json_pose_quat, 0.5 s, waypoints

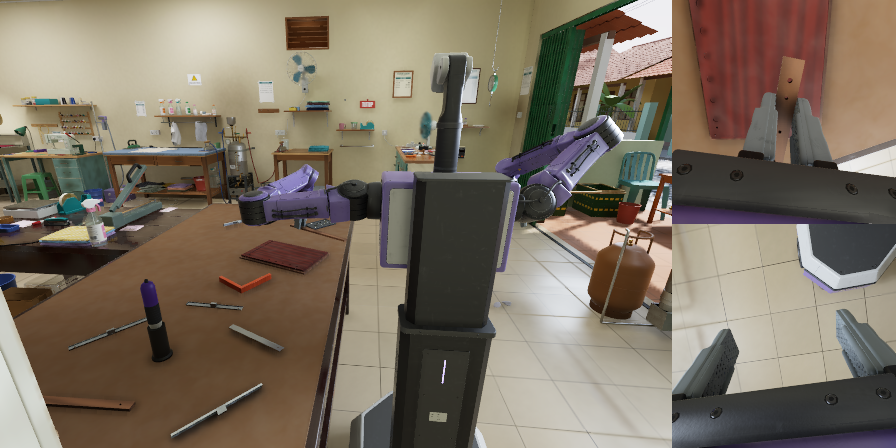R 372 -330 176, -43 0 -90, 0 100 0, 94. L 381 480 144, 11 19 -98, 85 -53 -1, 18. Base. Camera -859 206 581, 94 10 -33, 10 -100 0
{"right": {"position": [0.372, -0.330, 0.176], "rotation": [0.219, -0.001, -0.976, 0.001], "gripper": 0.094}, "left": {"position": [0.381, 0.480, 0.144], "rotation": [0.056, -0.869, -0.483, -0.092], "gripper": 0.018}, "base": [0.000, 0.000, 0.000]}

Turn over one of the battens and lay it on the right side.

{"left": {"position": [0.364, 0.478, 0.139], "rotation": [0.024, -0.975, -0.197, -0.101], "gripper": 0.000}, "base": [0.000, 0.000, 0.001]}
